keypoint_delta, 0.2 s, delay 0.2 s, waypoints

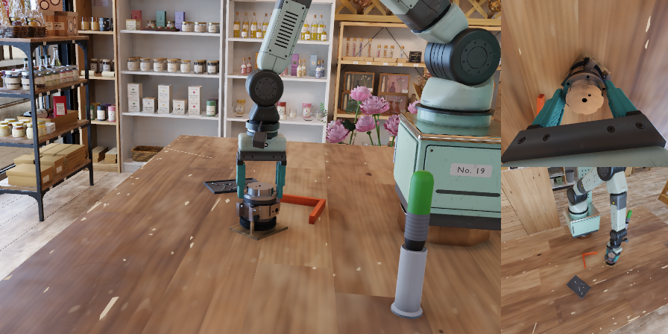R 32 344 1091, 0 100 0, -100 0 -10, 72. Camera 430, 1 26 97, 100 -3 0

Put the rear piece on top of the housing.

R499502499492500501512501502
